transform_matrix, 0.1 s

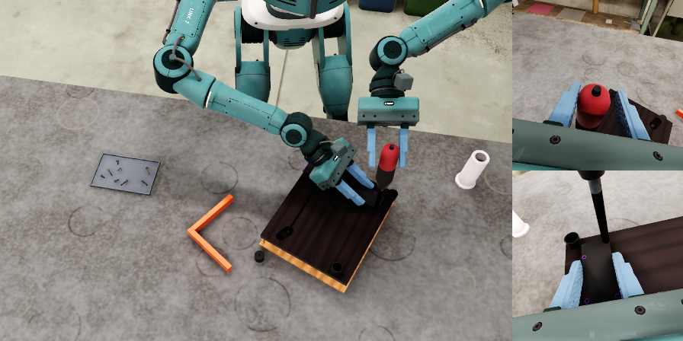R 593 60 825, 52 68 -52, 80 -60 0, 39. L 635 63 1011, 89 -12 -44, -19 -98 -11, 44. Base. Camera 1154 -240 1830, -54 6 -84, 10 100 0
right matrix: 0.311 0.797 0.518 0.593 0.411 -0.604 0.682 0.060 0.857 0.001 -0.516 0.825; gripper: 0.039
left matrix: 0.416 -0.188 0.890 0.635 -0.180 -0.976 -0.122 0.063 0.891 -0.110 -0.440 1.011; gripper: 0.044
base: 0.000 0.000 0.000

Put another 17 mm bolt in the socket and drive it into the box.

right matrix: 0.320 0.793 0.518 0.583 0.416 -0.609 0.675 0.045 0.851 0.000 -0.525 0.823; gripper: 0.020
left matrix: 0.415 -0.189 0.890 0.627 -0.181 -0.976 -0.123 0.051 0.892 -0.110 -0.439 1.011
